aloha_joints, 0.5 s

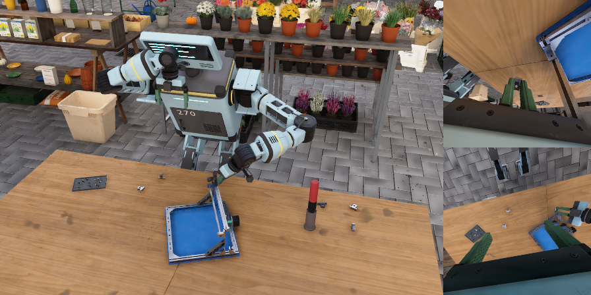R joints 143 11 -66 99 -62 113 -82, 365 -11 382, 0 -1 -100, 0 100 -1, 110. L joints 101 63 -79 111 111 -68 -77, 444 214 76, -12 -57 -82, 90 -41 15, 13. Torso joints 353. Base. Camera 1898 658 1190, -81 -24 -53, -28 96 -2
[1.766, 1.107, -1.385, 1.937, 1.931, -1.183, -1.352, 0.12, 2.494, 0.195, -1.150, 1.722, -1.087, 1.965, -1.434, 1.00, 0.353, 0.000, 0.000, 0.000]

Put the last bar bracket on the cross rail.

[1.929, 1.145, -1.370, 1.877, 1.629, -1.282, -1.557, 0.00, 2.496, 0.194, -1.149, 1.721, -1.086, 1.966, -1.435, 1.00, 0.352, 0.000, 0.000, 0.000]
